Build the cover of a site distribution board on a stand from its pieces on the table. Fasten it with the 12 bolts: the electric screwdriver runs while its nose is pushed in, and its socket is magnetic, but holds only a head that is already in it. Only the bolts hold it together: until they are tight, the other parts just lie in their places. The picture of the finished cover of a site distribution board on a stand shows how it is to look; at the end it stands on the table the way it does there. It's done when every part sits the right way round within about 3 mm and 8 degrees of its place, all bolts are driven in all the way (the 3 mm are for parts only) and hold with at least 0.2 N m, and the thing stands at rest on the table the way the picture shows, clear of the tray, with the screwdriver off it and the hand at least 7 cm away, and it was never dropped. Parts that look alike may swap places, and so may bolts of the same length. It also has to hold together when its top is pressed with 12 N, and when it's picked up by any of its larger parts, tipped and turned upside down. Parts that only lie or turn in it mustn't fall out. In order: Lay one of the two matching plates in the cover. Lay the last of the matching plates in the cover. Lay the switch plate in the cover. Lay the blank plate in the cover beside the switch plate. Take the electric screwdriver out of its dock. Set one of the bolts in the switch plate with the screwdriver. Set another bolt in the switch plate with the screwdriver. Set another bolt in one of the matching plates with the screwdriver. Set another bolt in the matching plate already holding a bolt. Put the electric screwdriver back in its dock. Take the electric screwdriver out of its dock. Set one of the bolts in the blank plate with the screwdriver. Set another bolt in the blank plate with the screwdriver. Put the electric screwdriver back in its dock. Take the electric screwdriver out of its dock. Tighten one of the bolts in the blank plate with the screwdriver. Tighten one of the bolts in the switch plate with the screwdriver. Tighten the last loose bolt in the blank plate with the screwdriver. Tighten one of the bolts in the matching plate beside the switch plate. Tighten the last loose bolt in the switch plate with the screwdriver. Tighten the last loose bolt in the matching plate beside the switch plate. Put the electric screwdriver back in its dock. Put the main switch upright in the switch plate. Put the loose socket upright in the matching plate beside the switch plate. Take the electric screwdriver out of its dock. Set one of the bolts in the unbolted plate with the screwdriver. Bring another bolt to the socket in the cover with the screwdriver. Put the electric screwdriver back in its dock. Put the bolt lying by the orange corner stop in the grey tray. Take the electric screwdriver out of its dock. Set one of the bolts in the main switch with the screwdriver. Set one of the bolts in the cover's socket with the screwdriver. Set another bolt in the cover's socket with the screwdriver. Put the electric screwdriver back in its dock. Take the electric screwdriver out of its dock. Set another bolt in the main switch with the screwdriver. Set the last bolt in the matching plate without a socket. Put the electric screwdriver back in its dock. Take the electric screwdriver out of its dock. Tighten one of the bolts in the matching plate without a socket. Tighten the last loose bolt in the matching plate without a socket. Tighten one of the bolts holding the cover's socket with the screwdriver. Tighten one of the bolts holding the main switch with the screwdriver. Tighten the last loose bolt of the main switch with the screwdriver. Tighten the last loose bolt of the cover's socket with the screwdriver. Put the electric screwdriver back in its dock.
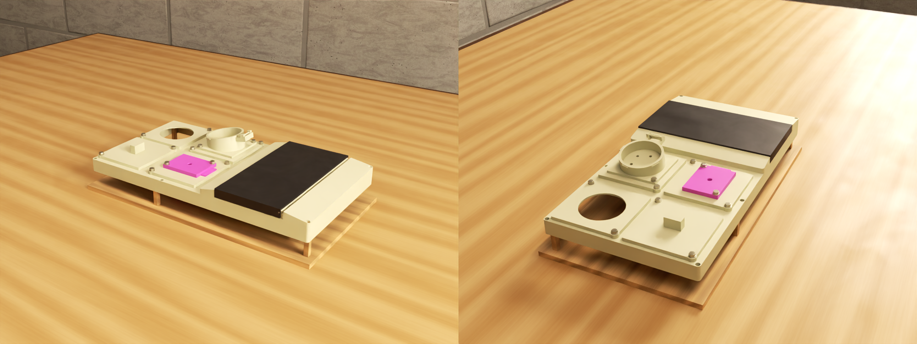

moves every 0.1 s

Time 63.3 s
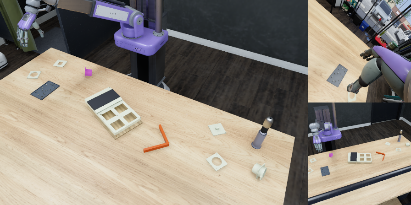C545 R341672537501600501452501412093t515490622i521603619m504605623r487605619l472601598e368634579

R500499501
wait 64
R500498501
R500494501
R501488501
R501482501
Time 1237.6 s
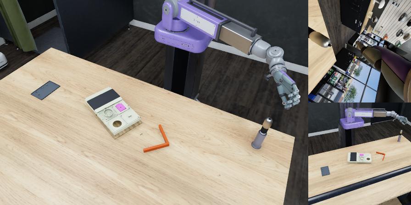C545 R624675425437528428576506435000t564595580i523589610m505593616r487586610l467577597e618655498

hold
hold
hold
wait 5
Rt508489507i499503504m499494500r500499500
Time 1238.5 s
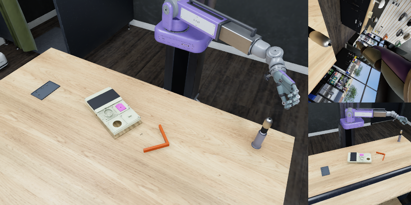C545 R623675425437528428576506435000t564595580i523589610m505593616r487586610l467577597e618655498

Rt510460525i496508508m499482498r500490499l501494500
Rt492431539i494512508m500459486r501467493l504479496
Rt454415534i494508505m501455479r503454478l510466489
Rt446437519i496506501m502468477r504462474l512465478
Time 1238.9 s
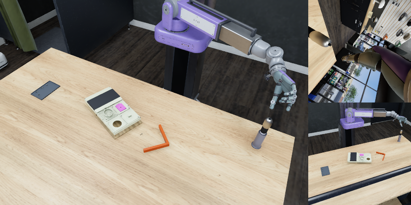C545 R623675425437528428576506435033t558529620i517601619m505553605r488554603l468554593e618655498

Rt458466504m501484483r503478477l514480482
Rt484483496m501493491l508492488
Rt494491497m500497496r501496493l503497494
Rt496494498r500499497l501499496
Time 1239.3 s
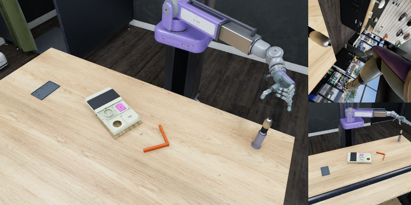C545 R623675425437528428576506435063t518492623i516603619m506537588r491532580l481533574e618655498

R497499500500501499500t497498499r500499498l501500498
R494500499500502498500l501500499
R489501498501504495500
R484503496502507493500
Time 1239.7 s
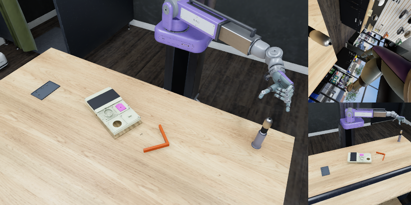C545 R621675424436531430574503433065t515490622i516603619m506537587r491531578l481532571e617655497

R479504495502510491500
R476505493502511489500
R473506493503512487500
R471506493503513487500
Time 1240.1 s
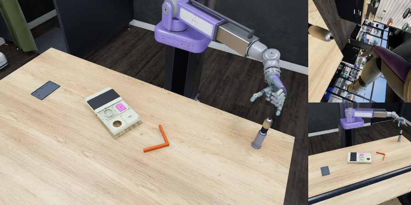C545 R611678422431544442563495422065t515490622i516603619m506537587r491531578l481532571e612654493

R471506493502514488500
R473505495501514488500
R473505496501514488500
R473506496501514488500
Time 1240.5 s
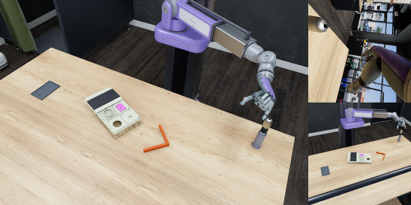C545 R600682420430558457544487411065t515490622i516603619m506537587r491531578l481532571e607653487

R473507495501514488500
R473507496501514488500
R473507497500515488500
R472506498500515489500
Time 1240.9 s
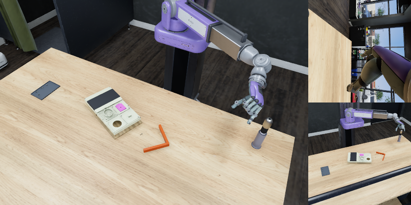C545 R588686418435570473521482404065t515490622i516603619m506537587r491531578l481532571e600653481

R473507499500515489500
R474507499499515489500
R475507499499515490500
R475506500499515490500
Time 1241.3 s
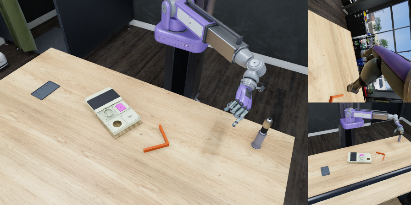C545 R577690418442580486496480402065t515490622i516603619m506537587r491531578l481532571e594653476

R475506500499516490500
R474506501499516490500
R474507501498516491500
R474507502498517491500
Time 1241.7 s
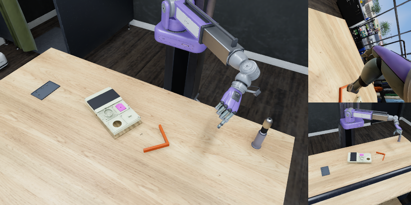C545 R567693418452588496470480407065t515490622i516603619m506537587r491531578l481532571e587653472

R474507502498517491500
R474507503498517492500
R474508504498517492500
R475507504498517492500
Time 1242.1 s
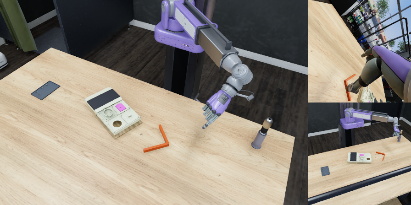C545 R557697420464593504445483418065t515490622i516603619m506537587r491531578l481532571e579654467

R475507504498517492500
R475508504497518493500
R476508505497518494500
R476508505498518494500
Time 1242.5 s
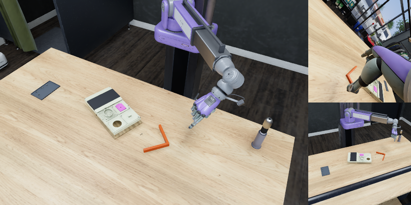C545 R547701421476597508424487436065t515490622i516603619m506537587r491531578l481532571e571655463

R476508506498518494500
R476508506497518494500
R476507507497518495500
R477507508498518496500
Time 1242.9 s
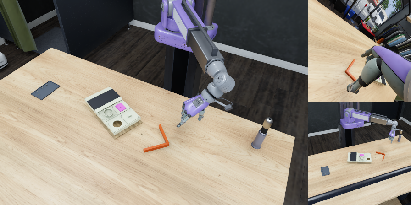C545 R537705424487599509409492459065t515490622i516603619m506537587r491531578l481532571e563657459

R477508508498518496500
R477508507498518496500
R477508508497518496500
R478508510497518497500
